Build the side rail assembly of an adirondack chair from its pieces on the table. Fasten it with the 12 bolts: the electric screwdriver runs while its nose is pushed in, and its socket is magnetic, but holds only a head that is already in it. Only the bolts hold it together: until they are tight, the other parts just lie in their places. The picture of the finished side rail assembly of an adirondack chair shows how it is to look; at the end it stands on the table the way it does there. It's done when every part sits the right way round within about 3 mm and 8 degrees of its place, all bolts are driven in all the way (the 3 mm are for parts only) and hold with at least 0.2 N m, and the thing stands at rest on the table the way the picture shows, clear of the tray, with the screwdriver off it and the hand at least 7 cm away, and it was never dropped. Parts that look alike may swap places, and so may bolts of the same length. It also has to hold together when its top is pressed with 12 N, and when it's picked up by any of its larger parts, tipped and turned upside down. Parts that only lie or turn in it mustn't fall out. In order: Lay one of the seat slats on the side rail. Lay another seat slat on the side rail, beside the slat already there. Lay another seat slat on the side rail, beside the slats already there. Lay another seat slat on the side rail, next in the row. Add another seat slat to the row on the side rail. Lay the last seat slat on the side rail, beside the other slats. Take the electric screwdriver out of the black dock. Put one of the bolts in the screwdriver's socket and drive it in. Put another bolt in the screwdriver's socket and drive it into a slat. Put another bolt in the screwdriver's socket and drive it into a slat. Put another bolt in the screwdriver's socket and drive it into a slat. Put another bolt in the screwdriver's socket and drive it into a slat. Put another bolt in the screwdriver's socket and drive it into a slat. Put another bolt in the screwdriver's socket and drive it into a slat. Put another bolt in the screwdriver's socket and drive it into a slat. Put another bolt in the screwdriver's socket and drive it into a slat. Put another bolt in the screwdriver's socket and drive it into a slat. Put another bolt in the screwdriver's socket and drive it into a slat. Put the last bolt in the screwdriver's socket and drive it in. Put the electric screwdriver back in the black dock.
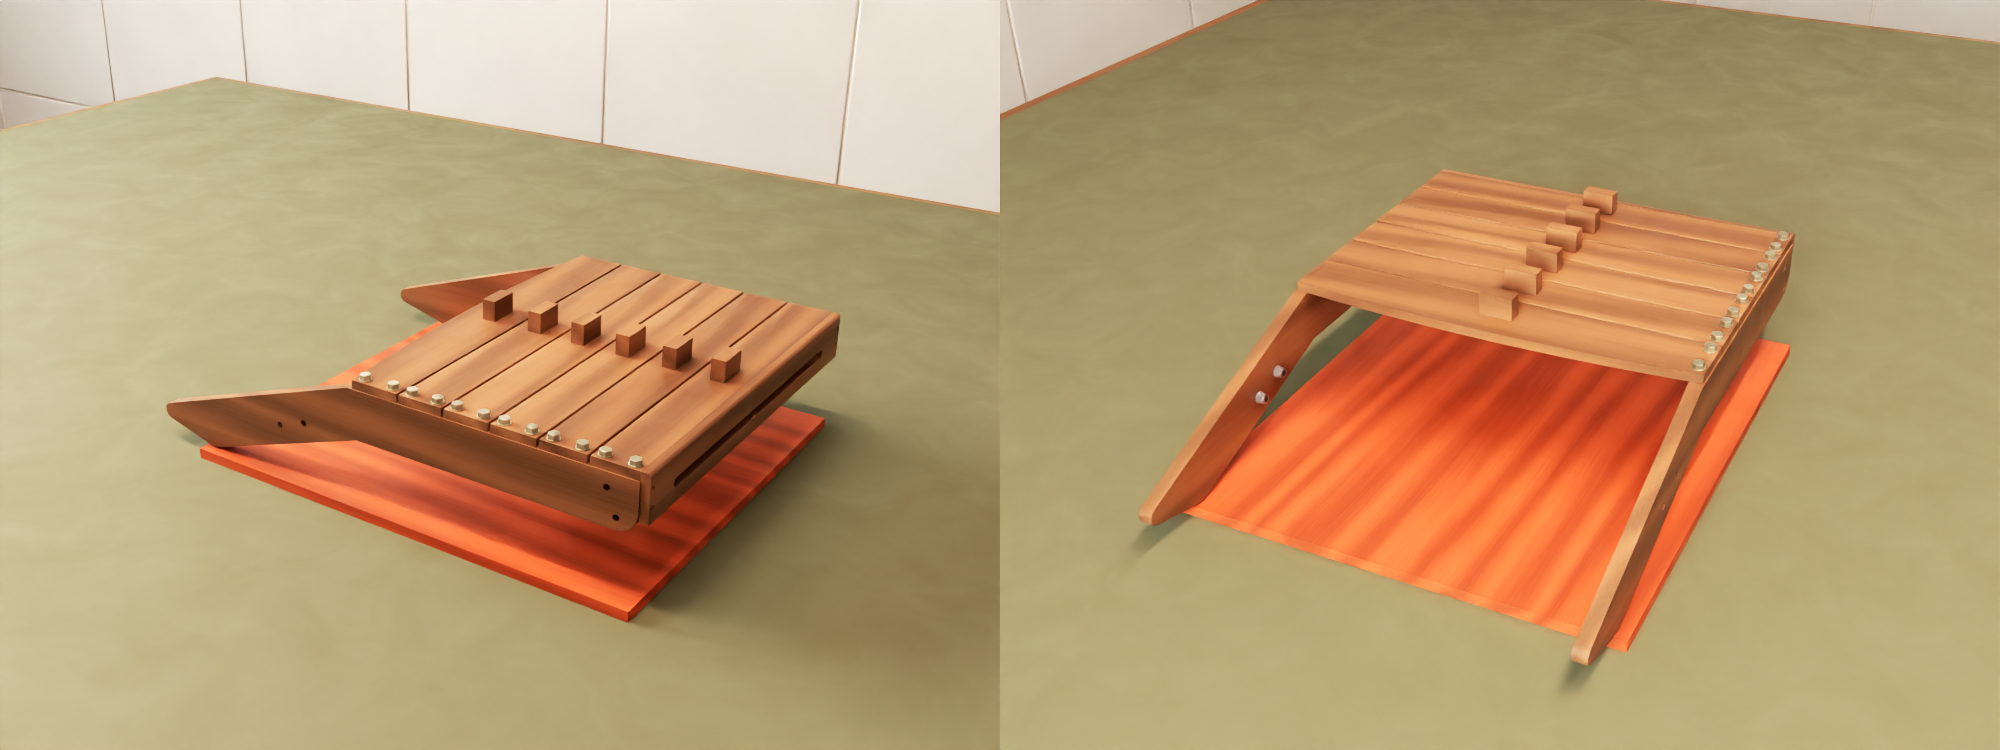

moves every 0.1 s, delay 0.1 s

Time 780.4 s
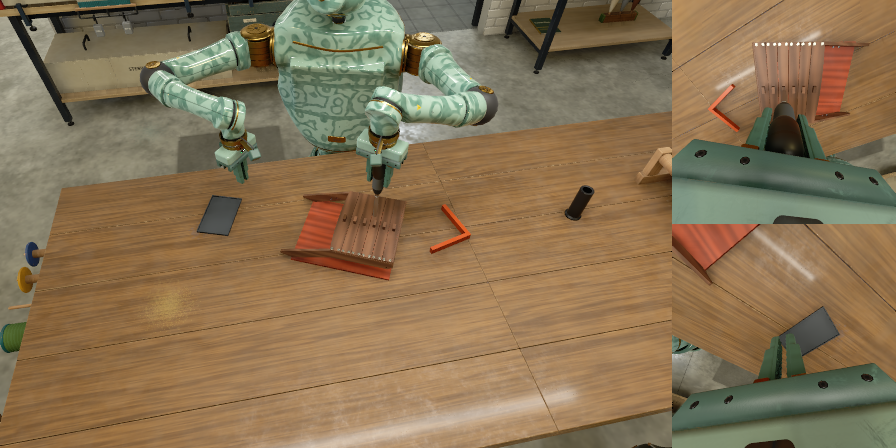C550 R433731479499600499449498414008e377680526 L527705457500600500410500543034e588672488

L538495526501482500500
L532496522501485500500
L525497518501488500500
L516498512501492499500
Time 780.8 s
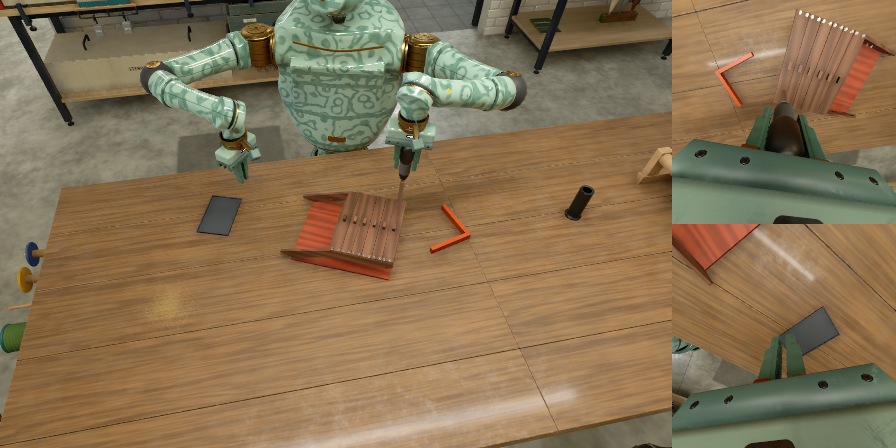C550 R433731479498600499449498414008e377680526 L543704468500600500402500518034e605668498

L509498507500496499500
L503498503500498500500
hold
hold
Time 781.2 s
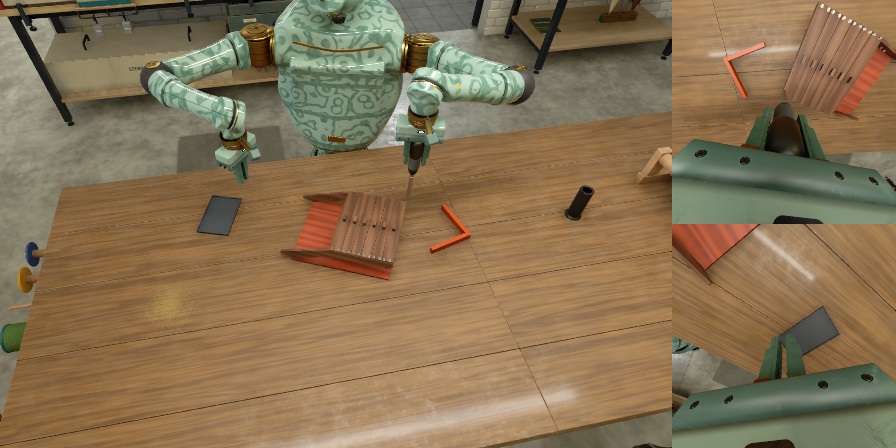C550 R433731479498600499449498414008e377680526 L548704471500600501400500510034e610668502

hold
hold
B499504507
B498512521
B497520538
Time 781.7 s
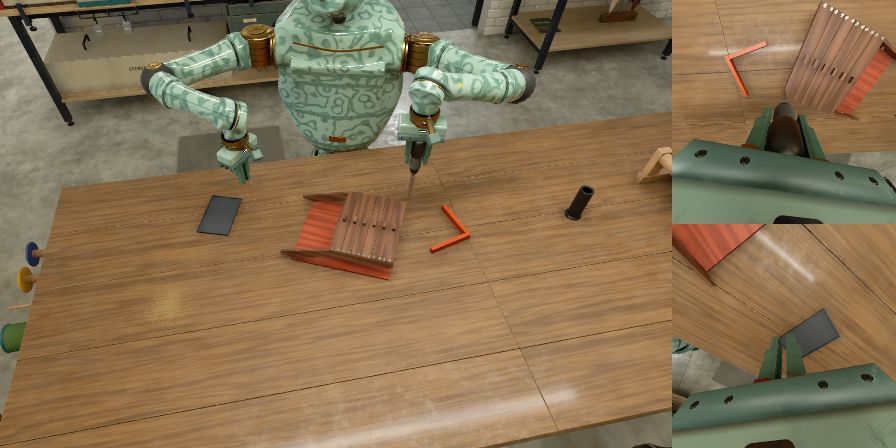C550 R436731478499600499450499413008e378680525 L550704472501600501400500508034e611668502

B495527552
B494531558
L501498502 B494531557
B495527551
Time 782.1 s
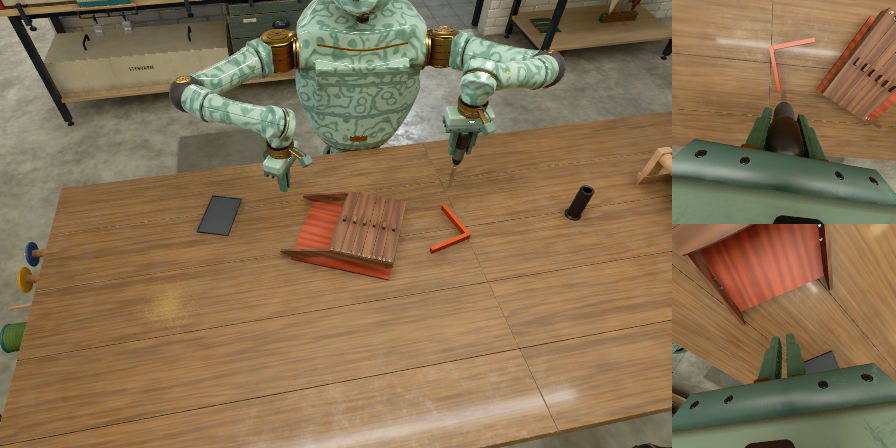C550 R468731471499600499464498407008e401680509 L582704483500600501400500492034e634668520

B497520537
R498500500500500500500 B499511519
hold
hold
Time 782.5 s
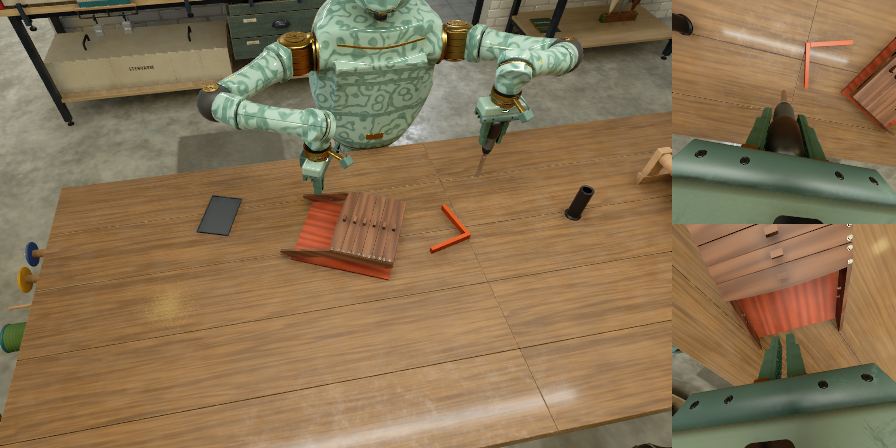C550 R486731469498600499473498404008e420680498 L599704491499600501401499483034e651668537

hold
hold
hold
hold
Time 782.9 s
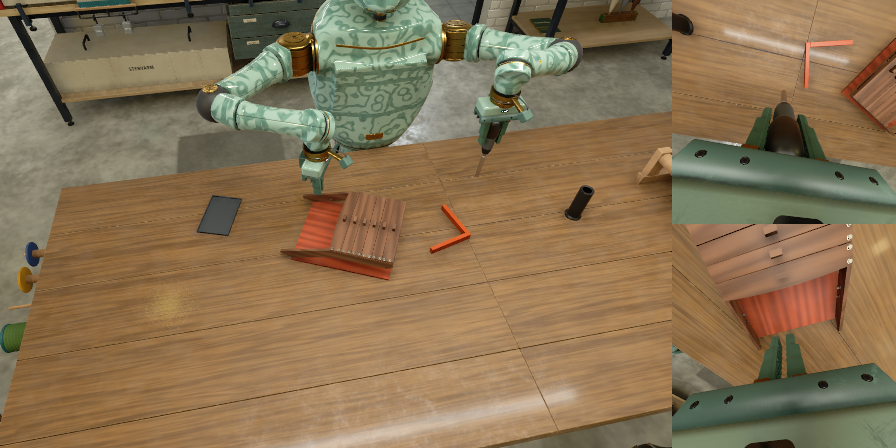C550 R486731468498600499473498404008e420680498 L599704491500600501401500483034e651668537

hold
hold
hold
hold
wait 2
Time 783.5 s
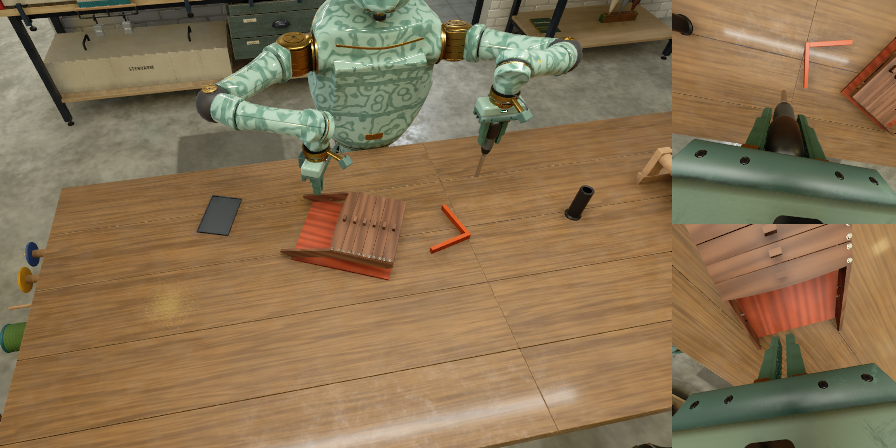C550 R486731468498600499473498404008e420680498 L599704491500600501401500483034e651668536

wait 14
L501498501
L508498501
L517497501
L529497501500499500500
L538496501500498500500
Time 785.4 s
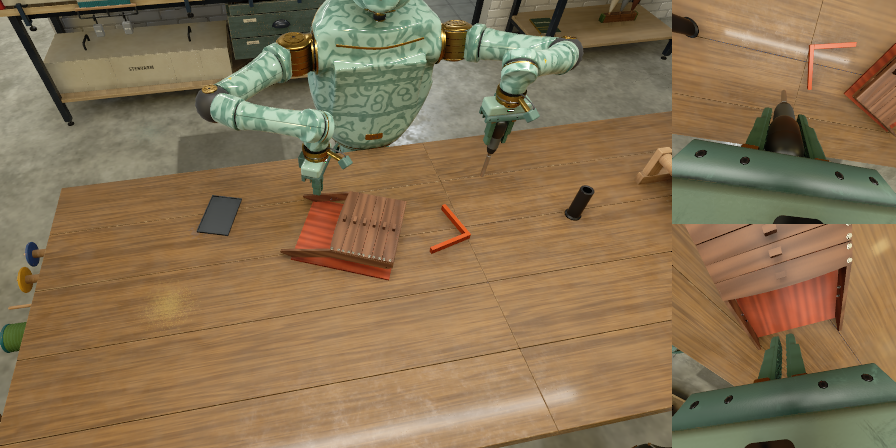C550 R486731468498600499473498404008e420680498 L604703491500600501401500483034e652668539

L544494501
L546493501500499499500
L547494501499498499500
L547496500e508500518
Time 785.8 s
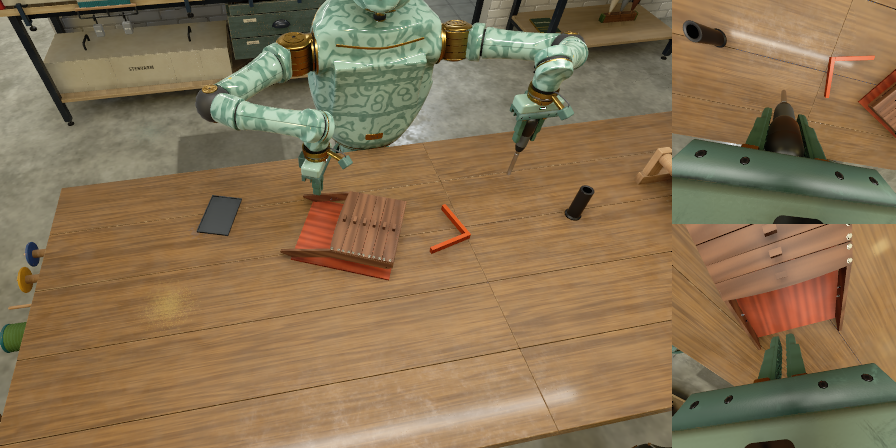C550 R486731468498600499473498404008e420680498 L621701491499600501402500481034e657670548

L547497500500499500500
L547497500500498499500
L546498500
L547500501499499499500
